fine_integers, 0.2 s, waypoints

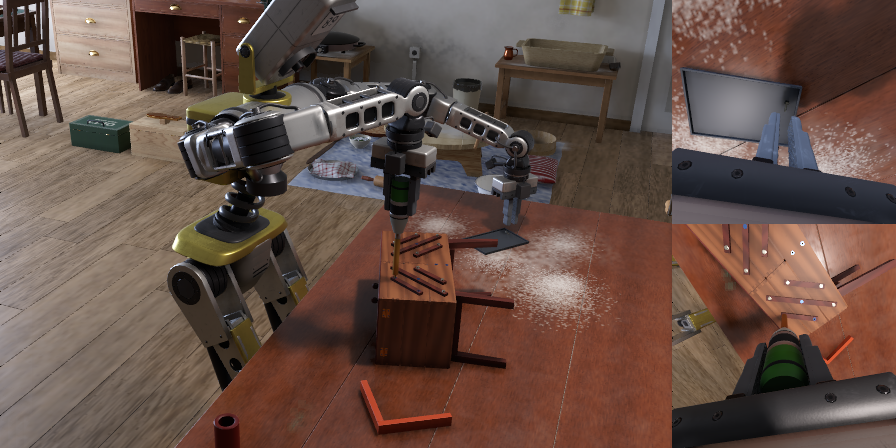R 416 -108 307, 0 0 -100, 100 0 0, 37. L 446 524 49, 0 0 -100, 55 84 0, 12. Base. Camera 987 -1352 885, -45 79 -41, 86 50 2
41642,-10809,30717,-22253,-22144,19,3659,44630,52449,4871,8981,30094,63,1155,0,0,0

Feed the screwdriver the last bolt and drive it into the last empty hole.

41642,-10809,30717,-22225,-22106,-1,0,44617,52454,4885,8982,30088,63,1155,-63,10,-4
